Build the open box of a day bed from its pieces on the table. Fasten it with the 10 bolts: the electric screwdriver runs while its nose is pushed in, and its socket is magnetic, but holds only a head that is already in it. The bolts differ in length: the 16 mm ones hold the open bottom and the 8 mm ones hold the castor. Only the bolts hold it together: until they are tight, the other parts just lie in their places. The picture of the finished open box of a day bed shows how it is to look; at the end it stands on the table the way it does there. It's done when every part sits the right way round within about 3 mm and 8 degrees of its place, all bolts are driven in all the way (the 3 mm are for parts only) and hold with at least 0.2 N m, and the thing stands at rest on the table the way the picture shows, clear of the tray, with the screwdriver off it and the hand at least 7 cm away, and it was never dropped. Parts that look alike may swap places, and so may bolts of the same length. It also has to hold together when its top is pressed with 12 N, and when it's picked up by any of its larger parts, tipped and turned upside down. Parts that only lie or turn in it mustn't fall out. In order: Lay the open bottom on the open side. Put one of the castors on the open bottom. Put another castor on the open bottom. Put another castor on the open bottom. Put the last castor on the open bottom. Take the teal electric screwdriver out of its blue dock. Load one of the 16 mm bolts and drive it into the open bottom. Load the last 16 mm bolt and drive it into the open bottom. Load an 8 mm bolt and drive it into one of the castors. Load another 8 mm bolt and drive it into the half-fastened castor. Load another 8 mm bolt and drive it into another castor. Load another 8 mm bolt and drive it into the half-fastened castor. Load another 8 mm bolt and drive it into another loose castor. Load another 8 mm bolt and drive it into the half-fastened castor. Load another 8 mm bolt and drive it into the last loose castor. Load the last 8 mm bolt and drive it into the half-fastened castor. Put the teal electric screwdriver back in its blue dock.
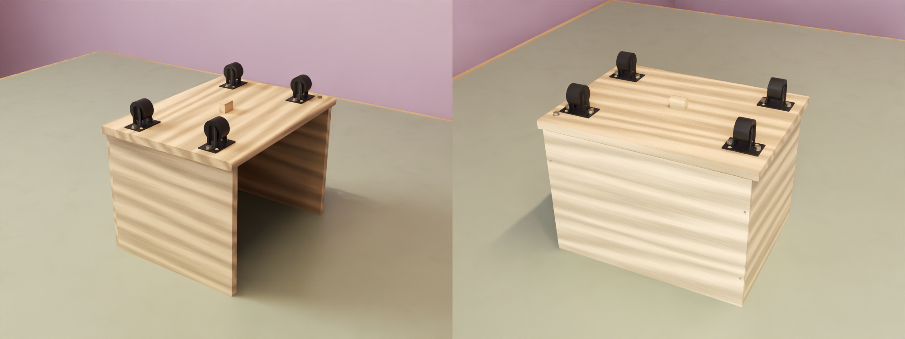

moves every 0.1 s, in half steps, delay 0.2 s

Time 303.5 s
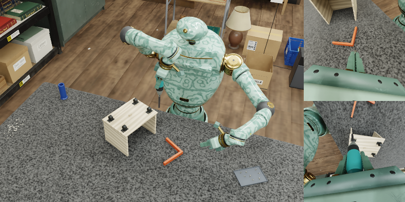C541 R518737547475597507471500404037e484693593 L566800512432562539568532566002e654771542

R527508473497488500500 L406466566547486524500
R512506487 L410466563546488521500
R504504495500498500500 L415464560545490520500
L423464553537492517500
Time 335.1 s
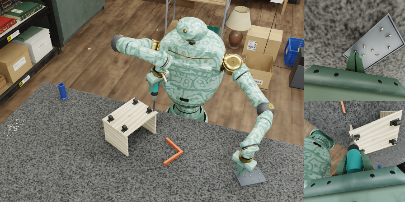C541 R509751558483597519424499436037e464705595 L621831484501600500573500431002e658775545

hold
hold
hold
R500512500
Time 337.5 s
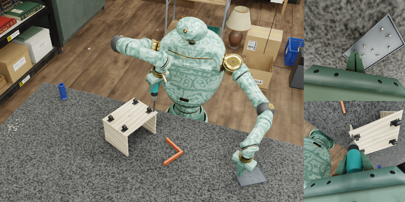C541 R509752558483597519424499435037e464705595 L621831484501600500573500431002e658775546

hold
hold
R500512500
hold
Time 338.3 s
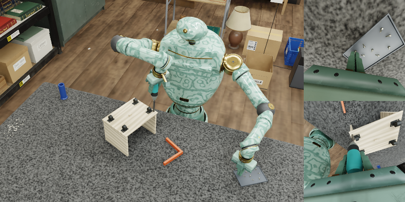C541 R509752558482597519424499435037e464705595 L621831484501600500573500431002e658775546

hold
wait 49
R498510499
R498478499 L500496500
R498432499 L500490500
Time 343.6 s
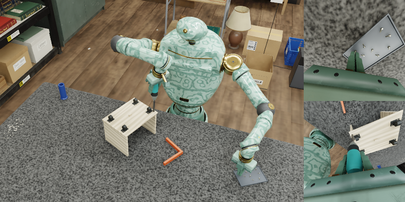C541 R509752558483597519424499435037e464705595 L621831484501600500573500431002e658775545

R503424500498498499500 L492476504500496503500
R507450500499496502500 L483464513503490507500
R513476489500488500500 L465460524509480511500
R521482474500476500500 L445460532516470519500
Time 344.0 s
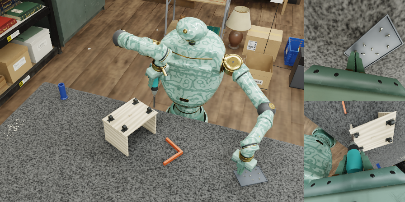C541 R509740558483597519425500434037e468698598 L620826485499600501575501434002e659773545

R535484461500460500500 L428462542522460524500
R549488452499448502500 L417466551527452527500
R554496445497440500500 L409468555532448528500
R551500443498440499500 L406468556535448527500
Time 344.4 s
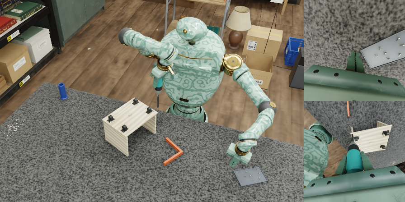C541 R516737550479597515444500417037e479694594 L606818493482598512588522458002e659770544

R542502452500448500500 L406466556537450527500
R534506463500460500500 L405464557541452525500
R524506478497476500500 L406462558545454523500
R511506488498490499500 L405462557548454519500
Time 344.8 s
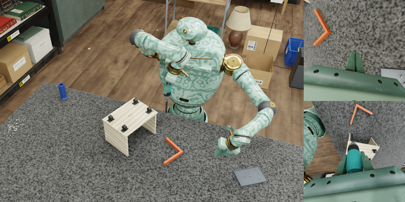C541 R525738540475597506479500402037e491694590 L586812504458587525590543501002e658770543

R505506496498496499500 L406464558550456519500
L408464557553460519500
L409462555554464517500e477528501
R499498502 L411460555557466514500
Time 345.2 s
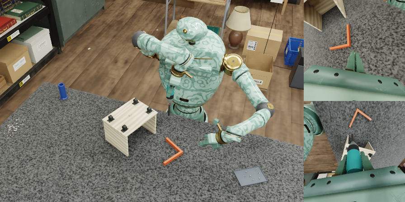C541 R527740538475597504484499401037e492695588 L566804516438569537577546544002e655773543

L410460556559468513500
L411460555561472512500
L414460554559476510500
L418458552556480511500
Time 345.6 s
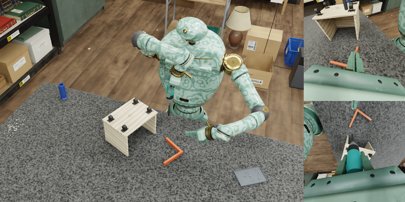C541 R527740538475597504484499401037e492695588 L547796527423546545560526575002e649778543

L431462541545484510500
L445466532531490505500
L462474522518494503500
L478482514
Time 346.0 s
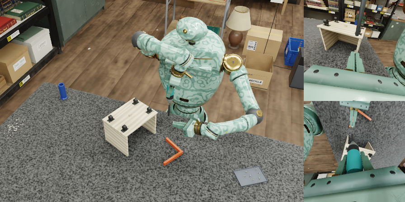C541 R527740538475597504484499401037e492695588 L533788535416526548550502586002e643783543

L490490507
hold
hold
hold
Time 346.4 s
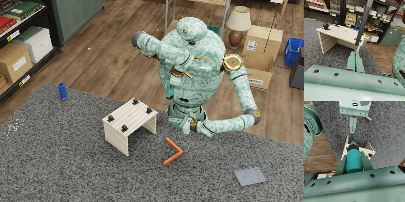C541 R527740538475597504484499401037e492695588 L529785537415524548549500587002e641783542

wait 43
R503500502
R506504499
R506510499
R504512501e497514490
R503510502
R502506501
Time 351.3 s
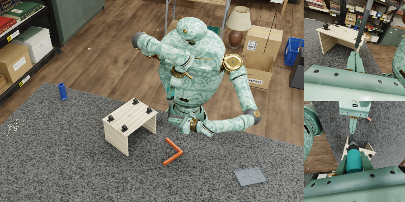C541 R528742537475597504483499401037e492697587 L529785537415524548549500587002e641783542

R502502501 L502496501
R500502500
R502500501
R505500504
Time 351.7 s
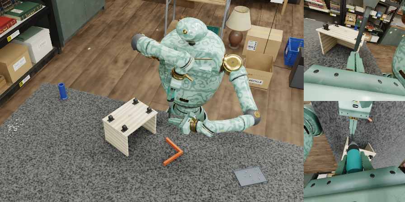C541 R528744537475597504483499401037e491698586 L529785537415524548549500587002e641783542

R501498506
R496498505
R496500499
R501500496502500501500
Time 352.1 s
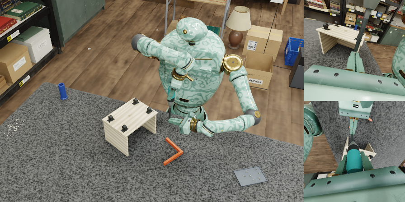C541 R528744538475597503484499401037e491698587 L530785537415524548549500587002e641783542

R506500499
R507498507
R501498508498514499500
R499500504501534498500
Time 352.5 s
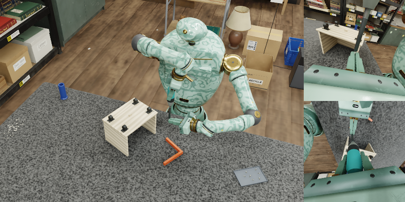C541 R528744537474597504483500401037e492698586 L530786537415524548549500587002e641783542

R500500503501550498500
R502500504500556500500
R503500507500562500500
R503498507500568500500
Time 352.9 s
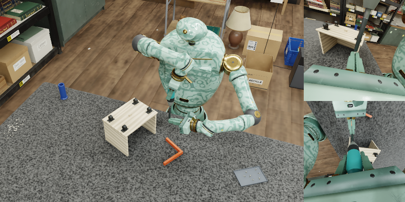C541 R528744538477597510458500409037e493700585 L530785537415524548549500587002e641783542

R505498506500572500500
R506498505500572500500
R506498505500572500500
R505498504500572500500
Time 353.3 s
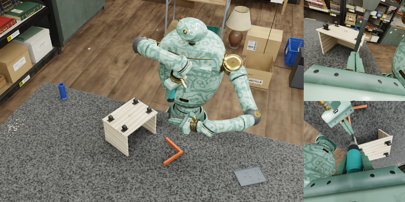C541 R529744539484597520420500441037e493702583 L530785537415524548549500587002e641783542

R505498504500564500500e475526490
R505498504500558500500
R504498501500552500500
R503502500501542498500
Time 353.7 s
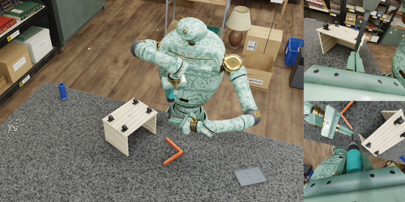C541 R530744539495597525401499486037e489706581 L530785537415524548549500587002e641782543

R503498500498530499500 L500498500
R502498501498520499500
hold
R502498501
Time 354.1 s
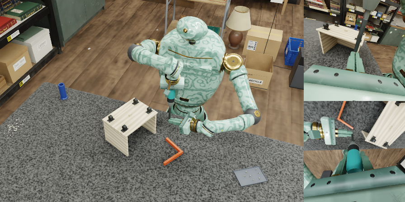C541 R531745539503597525401500514037e486709581 L530786537415524548549500587002e641782543

R502498501500500500500
hold
hold
hold
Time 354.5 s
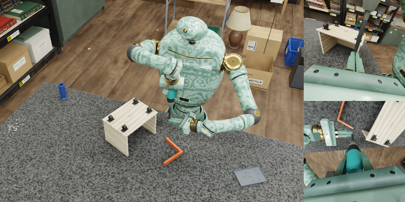C541 R531745539504597526401500516037e486709581 L530785537415524548549500587001e641782543

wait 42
L499500502500500500514
L499500502500500500510
hold
hold
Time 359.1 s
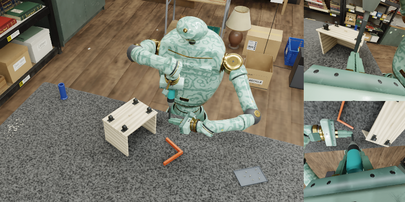C541 R531745539504597526401500516037e486710581 L529785537415524548549500587015e641782543

R500494503
R499486502
R492478501500498500500 L504500501
R480472503499494502500 L510502497
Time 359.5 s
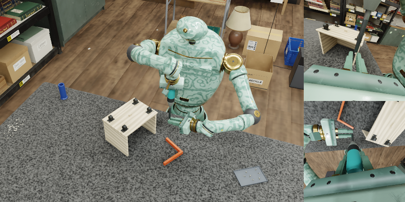C541 R531744539504597526401500517037e486709581 L529785537415524548549500587011e641782543

R459472505497486500500 L521510491494502501503
R434474507498478499500 L536518481484504501500
R414482507500474500500 L550524472468510504496
R405490508500470500500 L566528463447518506500
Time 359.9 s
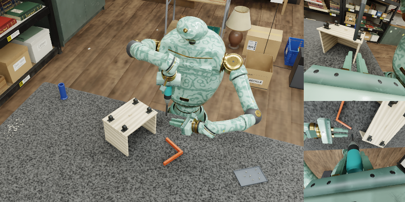C541 R522739539502597525400500507037e483704585 L534788535416526548550505586014e644782543

R401496508500466500500 L576532459431526507500
R398496508500464500500 L581532452418534508500
R397494510500466503500 L582530451414542507500
R397494510499466502500 L586530449412548506500
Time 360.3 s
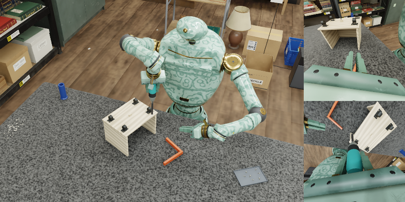C541 R502738541496597525401501484037e475700591 L549794526422543545562544565010e650780544

R399496511500466500500 L586530449418552505500
R397498510500464500500 L586532449420556502500e513494499
R398498508499466502500 L583530449424562500500
R401498508499466502500 L586530449428566497500
